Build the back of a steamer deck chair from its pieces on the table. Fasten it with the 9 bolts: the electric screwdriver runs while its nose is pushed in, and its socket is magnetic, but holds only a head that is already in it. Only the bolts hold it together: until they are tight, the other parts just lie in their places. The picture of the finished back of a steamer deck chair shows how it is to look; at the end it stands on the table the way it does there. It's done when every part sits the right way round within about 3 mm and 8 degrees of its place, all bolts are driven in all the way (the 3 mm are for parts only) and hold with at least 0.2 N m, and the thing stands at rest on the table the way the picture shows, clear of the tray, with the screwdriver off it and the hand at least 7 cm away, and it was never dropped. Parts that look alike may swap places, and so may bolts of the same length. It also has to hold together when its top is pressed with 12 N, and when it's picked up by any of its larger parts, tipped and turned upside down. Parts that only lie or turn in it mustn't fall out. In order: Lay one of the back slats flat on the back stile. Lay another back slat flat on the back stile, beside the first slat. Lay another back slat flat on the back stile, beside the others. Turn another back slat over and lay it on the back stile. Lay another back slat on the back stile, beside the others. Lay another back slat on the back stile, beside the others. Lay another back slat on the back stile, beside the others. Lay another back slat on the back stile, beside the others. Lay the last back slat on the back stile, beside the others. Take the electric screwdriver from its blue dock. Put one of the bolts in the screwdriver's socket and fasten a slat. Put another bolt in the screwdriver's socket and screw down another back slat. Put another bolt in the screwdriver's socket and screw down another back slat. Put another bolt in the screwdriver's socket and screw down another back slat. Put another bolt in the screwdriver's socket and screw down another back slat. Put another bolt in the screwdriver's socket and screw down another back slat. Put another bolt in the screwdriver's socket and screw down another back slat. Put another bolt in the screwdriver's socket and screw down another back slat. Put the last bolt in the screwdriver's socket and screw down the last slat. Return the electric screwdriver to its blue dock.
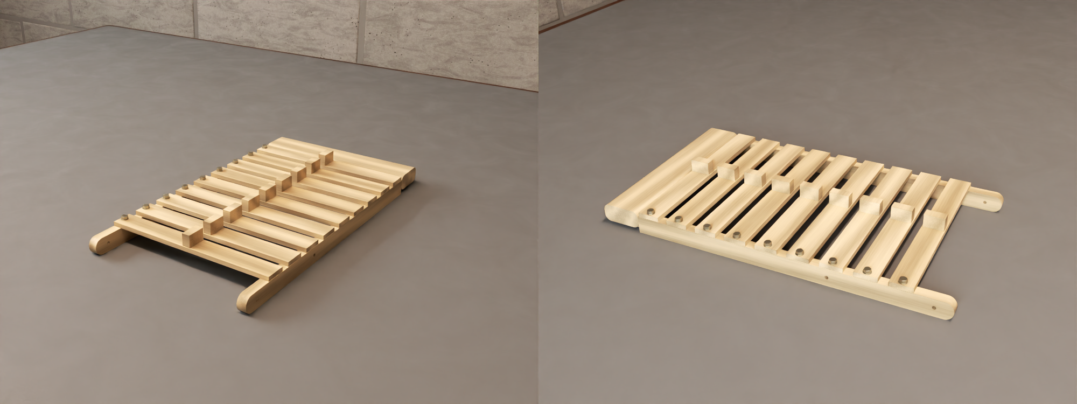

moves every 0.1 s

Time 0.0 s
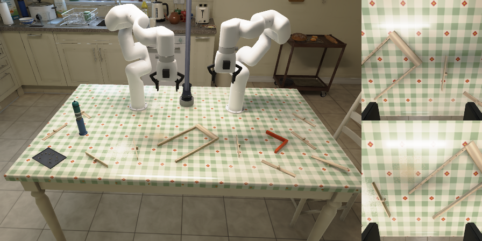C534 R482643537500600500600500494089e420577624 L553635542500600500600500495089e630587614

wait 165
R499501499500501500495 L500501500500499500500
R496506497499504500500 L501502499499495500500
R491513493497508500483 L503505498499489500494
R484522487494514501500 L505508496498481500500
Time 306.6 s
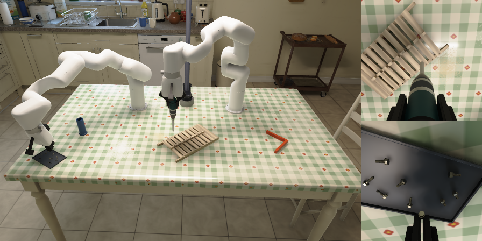C534 R330706502506597523403500524002e388615569 L489656522501600500400501507034e572583588

R532485501492479501500
R544491500494471500500
R547494502495468500500
R553495502495466499500
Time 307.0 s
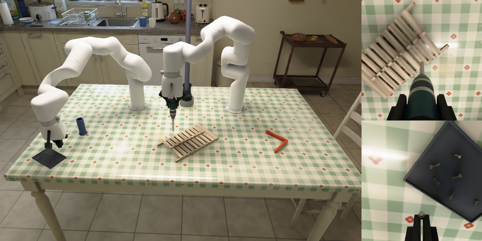C534 R347701501498599514401500485002e397598578 L489656522501600500400501507034e572583588

R552496504496467499500
R553495503496466498500
R553495502496466497500
R552494503496466497500
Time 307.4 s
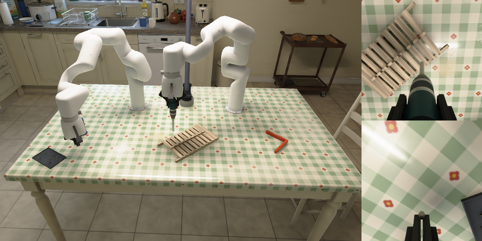C534 R369699502495600505421500439002e405589586 L489656522501600500400501507034e572583588

R553494503497466496500
R552496504498466496500
R552496503498466495500
R553496503499466495500
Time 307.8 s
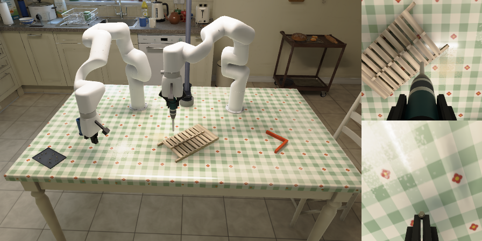C534 R391697503500600500461500408002e412584592 L489656522501600500400501507034e572583588

R551495503499467495500
R553496503499466495500
R552495503500466495500
R553495502501465495500
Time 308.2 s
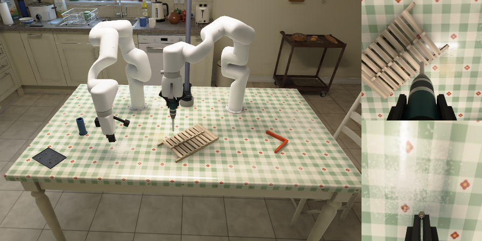C534 R413695504507600501510500400002e417582595 L489656522501600500400501507034e572583588

R553494501502466494500
R552496502504469492500
R551498503506473489500e490508483
R553502504511477484500
